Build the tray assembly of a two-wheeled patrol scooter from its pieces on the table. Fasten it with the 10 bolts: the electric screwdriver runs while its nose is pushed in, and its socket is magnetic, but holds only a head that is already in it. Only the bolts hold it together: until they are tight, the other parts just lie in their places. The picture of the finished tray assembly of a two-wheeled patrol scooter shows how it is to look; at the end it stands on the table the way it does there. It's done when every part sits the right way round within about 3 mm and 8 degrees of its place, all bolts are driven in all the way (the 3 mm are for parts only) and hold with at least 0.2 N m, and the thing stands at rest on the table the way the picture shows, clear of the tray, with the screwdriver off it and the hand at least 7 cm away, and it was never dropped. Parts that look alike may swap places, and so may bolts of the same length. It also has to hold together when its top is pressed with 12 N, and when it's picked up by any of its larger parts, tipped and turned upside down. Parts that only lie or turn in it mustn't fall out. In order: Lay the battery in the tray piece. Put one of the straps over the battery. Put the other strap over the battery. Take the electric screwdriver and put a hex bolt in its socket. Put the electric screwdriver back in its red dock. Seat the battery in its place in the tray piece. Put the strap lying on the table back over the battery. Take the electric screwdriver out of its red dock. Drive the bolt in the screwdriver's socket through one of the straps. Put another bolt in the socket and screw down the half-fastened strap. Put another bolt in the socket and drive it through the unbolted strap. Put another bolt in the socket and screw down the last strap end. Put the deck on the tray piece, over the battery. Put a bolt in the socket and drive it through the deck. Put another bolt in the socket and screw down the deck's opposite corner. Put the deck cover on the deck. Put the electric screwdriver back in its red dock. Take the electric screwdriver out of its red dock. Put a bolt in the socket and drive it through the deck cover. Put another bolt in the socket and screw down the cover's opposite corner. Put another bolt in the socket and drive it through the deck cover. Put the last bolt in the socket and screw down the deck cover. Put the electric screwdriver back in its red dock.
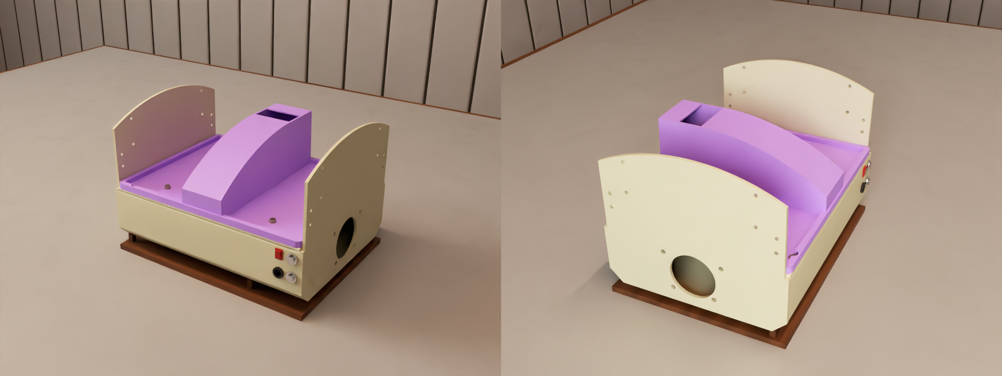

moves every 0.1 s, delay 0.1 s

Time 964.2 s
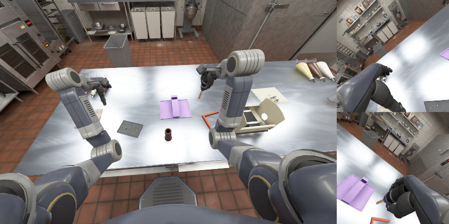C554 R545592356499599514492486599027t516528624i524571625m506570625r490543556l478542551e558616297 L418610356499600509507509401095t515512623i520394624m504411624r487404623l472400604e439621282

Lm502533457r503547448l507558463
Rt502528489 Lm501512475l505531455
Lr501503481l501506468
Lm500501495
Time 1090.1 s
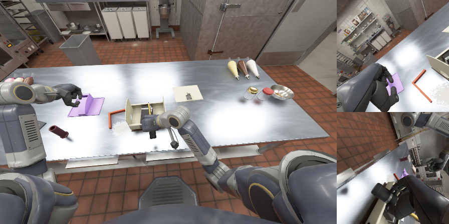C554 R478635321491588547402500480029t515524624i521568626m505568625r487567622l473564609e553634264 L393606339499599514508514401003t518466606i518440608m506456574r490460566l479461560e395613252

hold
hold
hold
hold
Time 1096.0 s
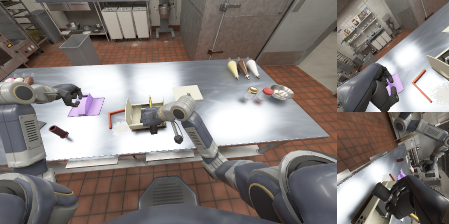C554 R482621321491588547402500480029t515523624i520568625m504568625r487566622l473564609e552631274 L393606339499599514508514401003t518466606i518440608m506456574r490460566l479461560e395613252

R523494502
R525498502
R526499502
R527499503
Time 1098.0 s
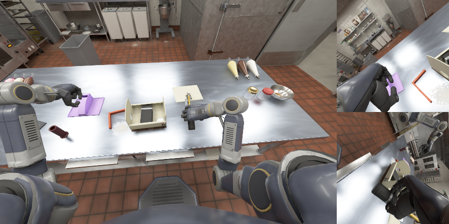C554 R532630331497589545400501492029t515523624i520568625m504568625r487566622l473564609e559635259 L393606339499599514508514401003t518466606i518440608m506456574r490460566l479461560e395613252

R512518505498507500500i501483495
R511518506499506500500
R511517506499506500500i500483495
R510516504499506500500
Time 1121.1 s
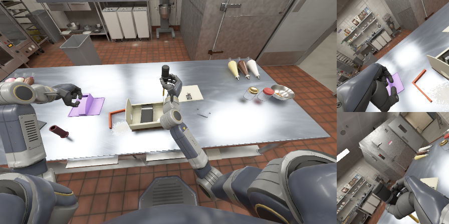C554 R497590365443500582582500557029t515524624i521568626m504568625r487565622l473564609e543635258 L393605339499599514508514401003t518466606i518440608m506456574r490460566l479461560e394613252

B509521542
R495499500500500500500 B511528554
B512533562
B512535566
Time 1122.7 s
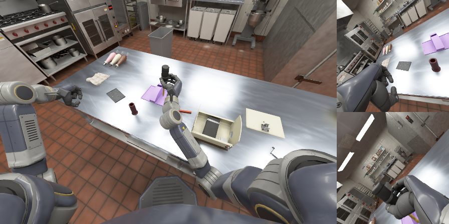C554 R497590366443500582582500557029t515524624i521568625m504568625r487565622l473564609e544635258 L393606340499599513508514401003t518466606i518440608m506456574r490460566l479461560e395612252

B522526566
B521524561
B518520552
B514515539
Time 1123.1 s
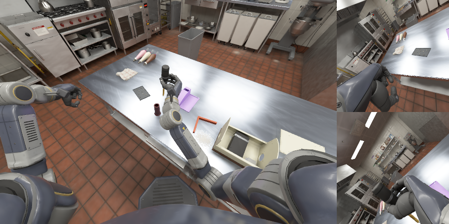C554 R497590365443500582582500557029t515524624i521568625m504568625r487565622l473564609e545635258 L393606339499599514508514401003t518466606i518440608m506456574r490460566l479461560e396613251

B509509524
Rt503530490 B503504509
hold
hold
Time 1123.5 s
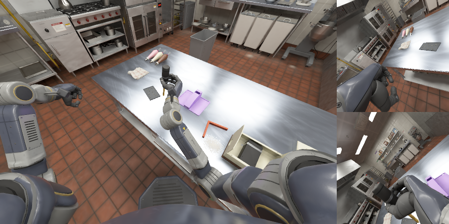C554 R498590365443500582582500557029t516524624i521568626m504568625r487565622l473564609e545635258 L394606339499599514508514401003t518466606i518440608m506456574r490460566l479461560e396613251

hold
hold
hold
hold
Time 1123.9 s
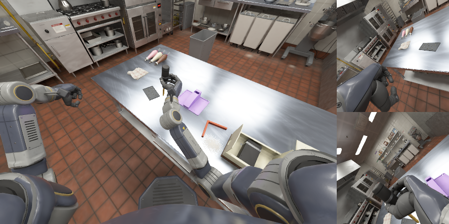C554 R497590366443500582582500557029t516524624i521568626m504568625r487565622l473564609e545635258 L393606339499599514508514401003t518466606i518440608m506456574r490460566l479461560e396613252

hold
hold
hold
hold
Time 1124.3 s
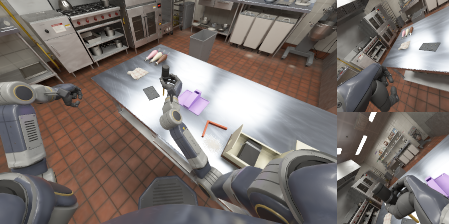C554 R497590365443500582582500557029t516524624i521568626m504568625r487565622l473564609e544635258 L393606339499599514508514401003t518466606i518440608m506456574r490460566l479461560e395613252

hold
hold
hold
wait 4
R501502499
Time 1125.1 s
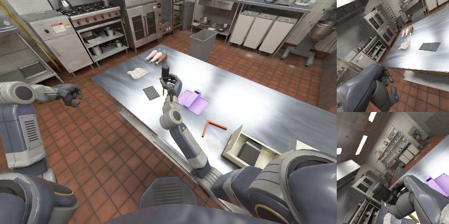C554 R497590365443500582582500557029t516524624i521568626m504568625r487565622l473564609e544635258 L393606339499599514508514401003t518466606i518440608m506456574r490460566l479461560e395613252

R502511498500500499500
R502521499499500498500
R503530501498500497500
R503534502498500496500
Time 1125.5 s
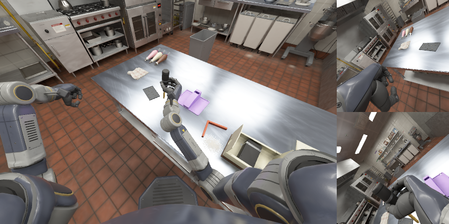C554 R498599366443503582582498557029t516524624i521568626m504568625r487565622l473564609e547636255 L393606339499599514508514401003t518466606i518440608m506456574r490460566l479461560e395613252

R503530501499501497500
R502520500499501498500
R501509499t502530490
R501502498
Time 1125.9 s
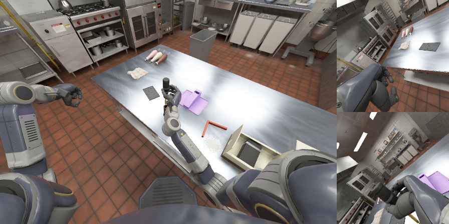C554 R498609367444506583583496556029t516524624i521568626m504568625r487565622l473564609e549636252 L393606339499599514508514401003t518466606i518440608m506456574r490460566l479461560e395613252

hold
hold
R501498499
hold
hold
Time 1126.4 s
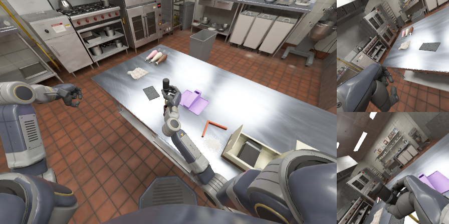C554 R498610366444507583583496556029t516524624i521568626m504568625r487565622l473564609e549636252 L393606339499599514508514401003t518466606i518440608m506456574r490460566l479461560e395613252

hold
hold
hold
hold
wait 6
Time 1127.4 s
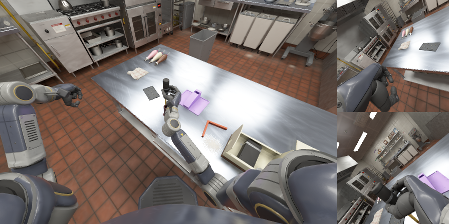C554 R498610366444507583583496556029t516524624i521568626m504568625r487565622l473564609e549636252 L393606339499599514508514401003t518466606i518440608m506456574r490460566l479461560e395613252

hold
hold
hold
hold
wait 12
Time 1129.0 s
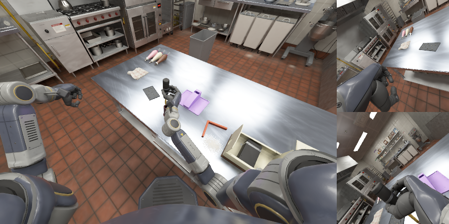C554 R498610366444507583583496556029t516524624i521568626m504568625r487565622l473564609e549636252 L393606339499599514508514401003t518466606i518440608m506456574r490460566l479461560e395613252

hold
hold
hold
hold
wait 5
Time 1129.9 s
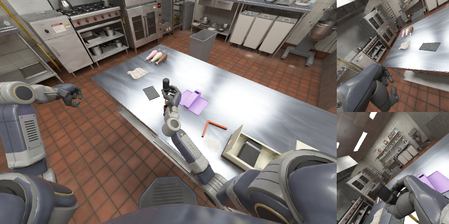C554 R498610366444507583583496556029t516524624i521568626m504568625r487565622l473564609e549636252 L393606339499599514508514401003t518466606i518440608m506456574r490460566l479461560e395613252

hold
hold
hold
hold
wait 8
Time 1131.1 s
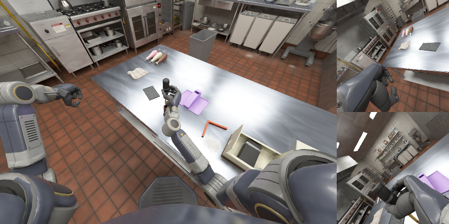C554 R498610366444507583583496556029t516524624i521568626m504568625r487565622l473564609e549636252 L393606339499599514508514401003t518466606i518440608m506456574r490460566l479461560e395613252

hold
hold
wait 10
Ri500482494
hold
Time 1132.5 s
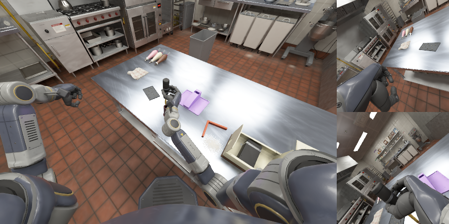C554 R498610366444507583583496556029t516524624i521568625m504568625r487565622l473564609e549636252 L393606339499599514508514401003t518466606i518440608m506456574r490460566l479461560e395613252

Rt501530490
Ri499483495
hold
Rt503531490
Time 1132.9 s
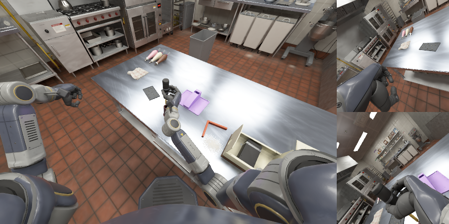C554 R498610366444507583583496556029t515524624i521567625m504568625r487565622l473564609e549636252 L393606339499599514508514401003t518466606i518440608m506456574r490460566l479461560e395613252

R501500499
R501503498500500499500
R500508498500500498500
R499512498
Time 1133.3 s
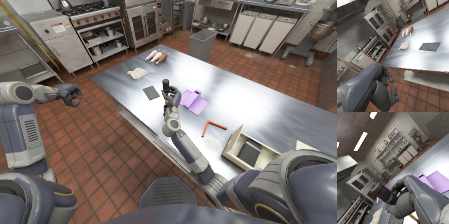C554 R498612366444508583583495556029t515524624i521568625m504568625r487565622l473564609e549636252 L393606339499599514508514401003t518466606i518440608m506456574r490460566l479461560e395613252

R500516498501499499500
R501519499
R501519499
R501518498
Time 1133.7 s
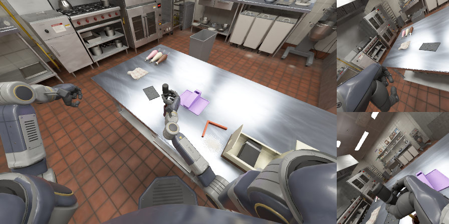C554 R497620366444508582582493557029t515524624i521568625m504568625r487565622l473564609e551636250 L393606339499599514508514401003t518466606i518440608m506456574r490460566l479461560e395613252

R502518498
R502518498
R502514498
R502508499
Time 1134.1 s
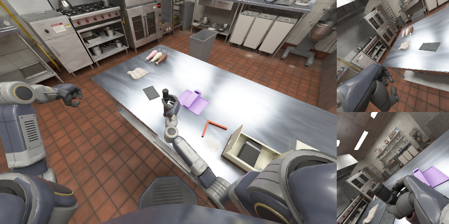C554 R498628366444508582582493557029t515524624i521568625m504568625r487565622l473564609e552636249 L393606339499599514508514401003t518466606i518440608m506456574r490460566l479461560e395613252

R502504499
R501502499e496500499
R501501500e492500496
R500503499499500500500e490500494
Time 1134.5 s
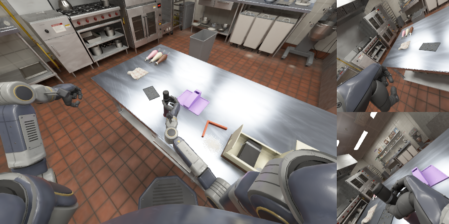C554 R498630366444508582582493557029t515524624i521568625m504568625r487565622l473564609e550636247 L393606339499599514508514401003t518466606i518440608m506456574r490460566l479461560e395613252

R501503498
hold
hold
hold
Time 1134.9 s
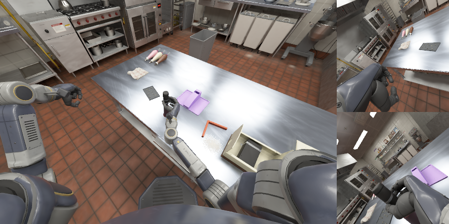C554 R498631366444509582582494557029t515524624i521568625m504568625r487565622l473564609e549636246 L393606339499599514508514401003t518466606i518440608m506456574r490460566l479461560e395612252

Rt504531490
hold
Rt504531489
hold
hold
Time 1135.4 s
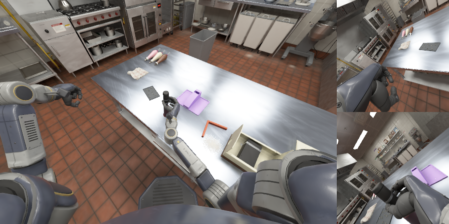C554 R498631366444509582582494557029t516524624i521568625m504568625r488565622l473564609e549636246 L393606339499599514508514401003t518466606i518440608m506456574r490460566l479461560e395612252

Rt501516496i500491498m500495498r500498500
Rt499500500i500499500m500499500r500500501
Rt500498500i500501500m500501500r500502500l500502500
Rt500498500i500503500m500503500r500503499l500503500
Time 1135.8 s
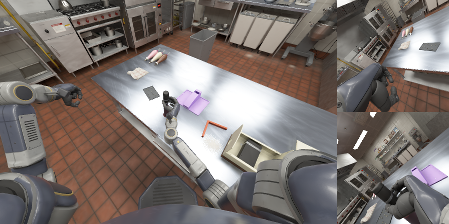C554 R498631366444509582582494557032t515521625i521568626m504568625r487565623l473564609e549636246 L393606339499599514508514401003t518466606i518440608m506456574r490460566l479461560e395612252

Rt501498500i500504500m500504500r500504499l500505500
Rt501496500i500506500m500506500r500509500l500510500
Rt500497500i500504500m500504500r500507500l500510500
Rt500499500i500502500m500502500
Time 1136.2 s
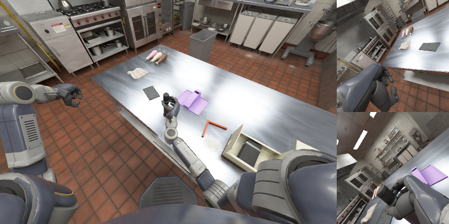C554 R498630366444508582582494557040t516518625i521574626m504573625r487573622l473573610e549636247 L393606339499599514508514401003t518466606i518440608m506456574r490460566l479461560e395613252

Rt499501500
hold
Rt500494500i500507500m500507500r500508500l500507500
hold
Rm500506500r500506500
